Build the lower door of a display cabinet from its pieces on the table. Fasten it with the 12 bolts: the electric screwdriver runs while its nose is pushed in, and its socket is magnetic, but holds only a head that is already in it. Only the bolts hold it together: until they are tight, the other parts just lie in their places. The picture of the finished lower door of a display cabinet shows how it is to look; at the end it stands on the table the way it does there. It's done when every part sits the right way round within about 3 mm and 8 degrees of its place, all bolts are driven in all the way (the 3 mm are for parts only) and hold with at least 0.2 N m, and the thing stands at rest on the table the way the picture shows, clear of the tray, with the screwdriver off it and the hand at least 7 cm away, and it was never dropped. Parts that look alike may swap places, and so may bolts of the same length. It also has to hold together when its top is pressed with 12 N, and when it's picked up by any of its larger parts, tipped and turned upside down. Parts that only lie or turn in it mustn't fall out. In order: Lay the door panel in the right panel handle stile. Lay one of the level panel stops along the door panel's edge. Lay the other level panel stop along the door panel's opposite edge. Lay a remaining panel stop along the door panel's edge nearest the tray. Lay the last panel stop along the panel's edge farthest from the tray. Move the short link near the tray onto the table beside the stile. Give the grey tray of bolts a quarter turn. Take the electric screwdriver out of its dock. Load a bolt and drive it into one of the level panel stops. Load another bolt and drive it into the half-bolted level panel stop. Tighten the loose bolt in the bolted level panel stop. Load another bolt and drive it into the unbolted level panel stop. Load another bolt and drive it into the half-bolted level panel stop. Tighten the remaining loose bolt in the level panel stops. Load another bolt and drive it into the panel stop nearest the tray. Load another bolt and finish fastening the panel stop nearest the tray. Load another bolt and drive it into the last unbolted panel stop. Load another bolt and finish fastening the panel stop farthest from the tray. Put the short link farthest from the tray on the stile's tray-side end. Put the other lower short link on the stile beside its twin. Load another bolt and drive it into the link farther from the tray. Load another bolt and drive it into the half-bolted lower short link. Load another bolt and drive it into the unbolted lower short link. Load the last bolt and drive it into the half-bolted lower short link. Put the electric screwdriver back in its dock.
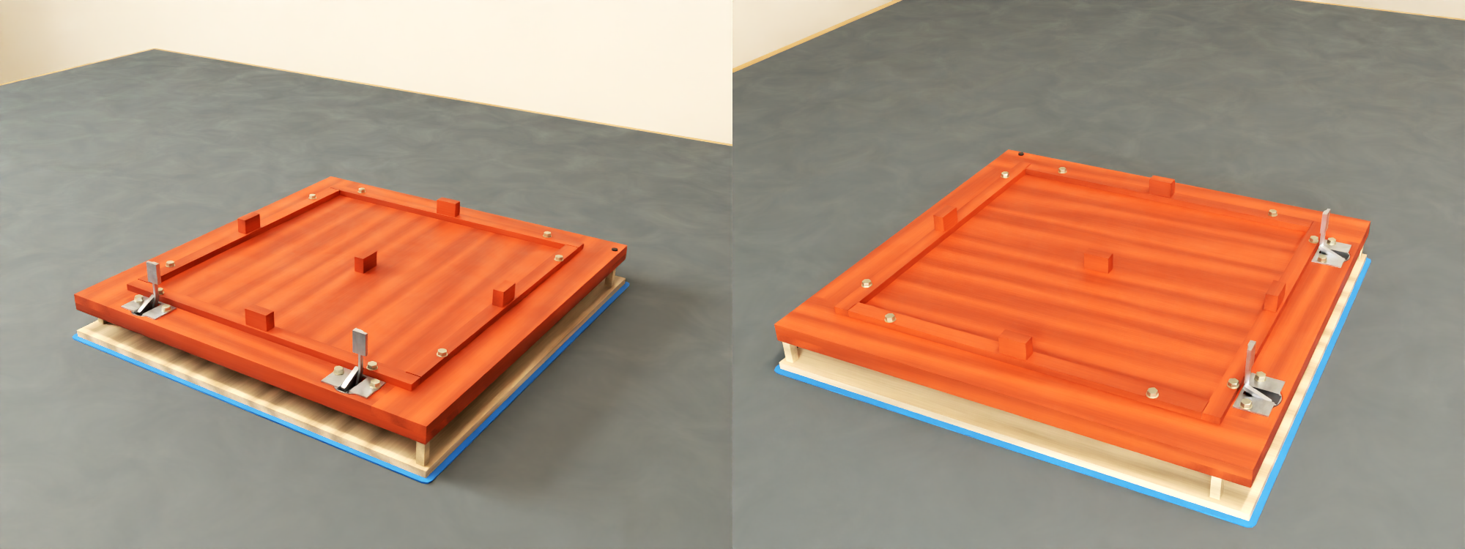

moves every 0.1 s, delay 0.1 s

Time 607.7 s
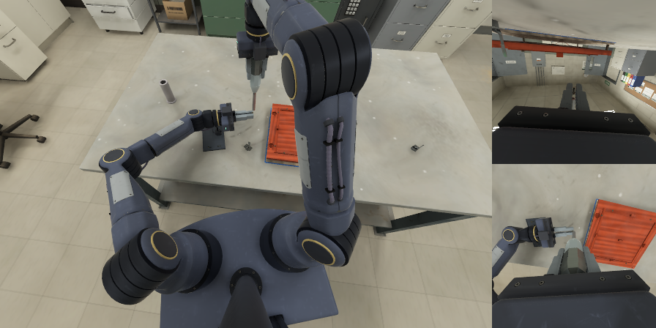C563 R511604382500600501599500514034e527541305 L509649382599501514486501599006e402633313

R509497500
hold
hold
hold
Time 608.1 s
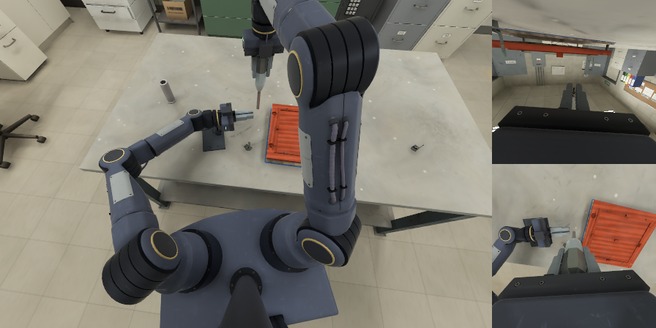C563 R513604382500600501599499514034e528541305 L509649382599501514486501599006e402633313

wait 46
R496500498
R490503498
R487504497
R489504498
